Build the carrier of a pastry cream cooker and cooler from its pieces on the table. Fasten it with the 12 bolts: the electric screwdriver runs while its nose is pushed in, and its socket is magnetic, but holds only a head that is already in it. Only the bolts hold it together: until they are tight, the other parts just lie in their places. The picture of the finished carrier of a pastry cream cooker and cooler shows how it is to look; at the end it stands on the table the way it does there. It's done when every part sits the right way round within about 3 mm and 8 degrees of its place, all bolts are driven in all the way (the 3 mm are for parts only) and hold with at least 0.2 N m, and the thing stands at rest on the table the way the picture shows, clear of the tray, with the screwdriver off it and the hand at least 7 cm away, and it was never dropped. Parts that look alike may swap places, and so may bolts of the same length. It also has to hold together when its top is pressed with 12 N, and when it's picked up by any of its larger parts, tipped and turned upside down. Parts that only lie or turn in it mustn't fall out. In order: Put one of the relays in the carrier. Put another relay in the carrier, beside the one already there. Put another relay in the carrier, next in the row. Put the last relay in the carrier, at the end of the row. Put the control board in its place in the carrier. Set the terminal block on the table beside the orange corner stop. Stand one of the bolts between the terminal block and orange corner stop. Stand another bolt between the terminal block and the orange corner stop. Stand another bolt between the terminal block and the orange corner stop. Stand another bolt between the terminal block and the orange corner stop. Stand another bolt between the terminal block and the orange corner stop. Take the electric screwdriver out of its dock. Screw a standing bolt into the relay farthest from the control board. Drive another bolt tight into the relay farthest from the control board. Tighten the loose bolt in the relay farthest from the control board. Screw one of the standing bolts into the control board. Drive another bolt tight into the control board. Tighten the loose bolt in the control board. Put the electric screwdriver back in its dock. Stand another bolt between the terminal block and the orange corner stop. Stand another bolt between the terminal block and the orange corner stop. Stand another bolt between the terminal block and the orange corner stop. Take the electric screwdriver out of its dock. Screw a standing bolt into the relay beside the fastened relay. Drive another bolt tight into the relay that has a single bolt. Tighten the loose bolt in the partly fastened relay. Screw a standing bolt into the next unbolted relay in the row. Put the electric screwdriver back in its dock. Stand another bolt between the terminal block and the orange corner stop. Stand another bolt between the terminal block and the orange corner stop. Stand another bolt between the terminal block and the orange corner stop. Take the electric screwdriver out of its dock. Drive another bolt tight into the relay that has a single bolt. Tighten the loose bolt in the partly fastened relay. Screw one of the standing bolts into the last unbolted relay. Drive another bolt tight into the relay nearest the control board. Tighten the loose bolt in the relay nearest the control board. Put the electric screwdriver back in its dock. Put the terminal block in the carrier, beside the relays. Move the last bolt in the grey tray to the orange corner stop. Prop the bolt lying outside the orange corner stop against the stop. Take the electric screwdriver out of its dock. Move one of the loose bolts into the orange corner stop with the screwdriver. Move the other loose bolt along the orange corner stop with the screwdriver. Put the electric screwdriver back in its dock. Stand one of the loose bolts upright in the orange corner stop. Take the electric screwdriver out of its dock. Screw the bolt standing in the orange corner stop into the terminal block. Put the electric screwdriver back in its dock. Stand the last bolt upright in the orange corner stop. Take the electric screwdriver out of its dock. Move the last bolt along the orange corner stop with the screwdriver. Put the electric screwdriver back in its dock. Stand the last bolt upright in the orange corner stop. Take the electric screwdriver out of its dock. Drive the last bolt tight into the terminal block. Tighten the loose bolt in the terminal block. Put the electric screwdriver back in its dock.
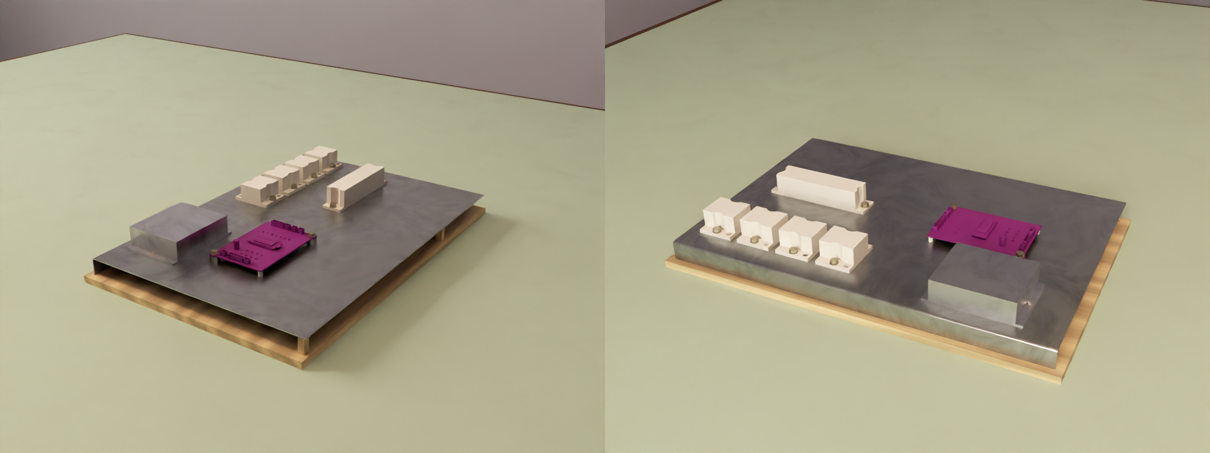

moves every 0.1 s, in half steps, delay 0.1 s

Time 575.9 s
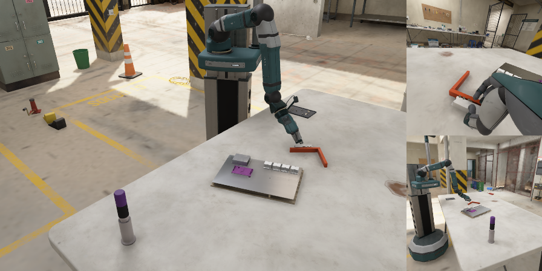C527 R604686588552585499496501400006t518532606i518562608m506544574e562557637

R525506479i501495500
R529514473i500494500
R525518475i500495500
R515518485t500501500i501495499
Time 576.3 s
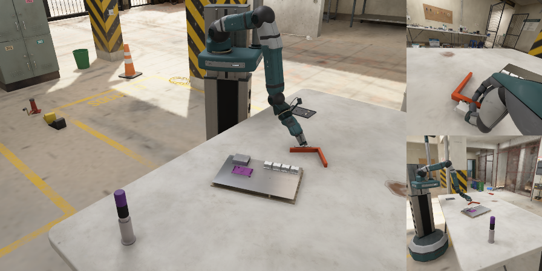C527 R609688584552585499497501400000t518536606i519556608m506544574e564562636

R506516494498500498500t500498500i500498499
R500512500t500504497i501493496m500500499
R500504500500500500500t501512493i502488493m500500497
Rt503517489i504484489
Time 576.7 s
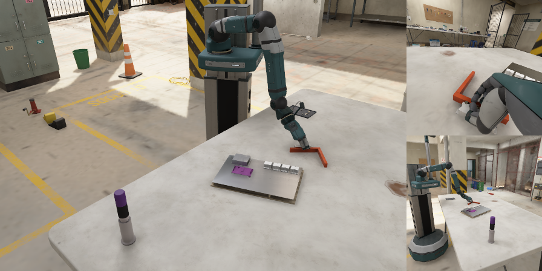C527 R611691582553585499497500400000t518538605i519550606m506543573e565565636

Rt502516490i503486490m500500497
Rt502517490i503486490m500500497
Rm500500497
Rt503517490m500500497
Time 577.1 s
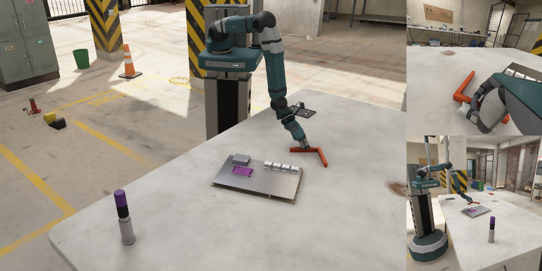C527 R611691582553585499497501400000t517539605i520549606m506544569e565565636

Rt503517489m500500497
Rm500500497
Rt503517489m500500497
Rm500500497
Rm500501498
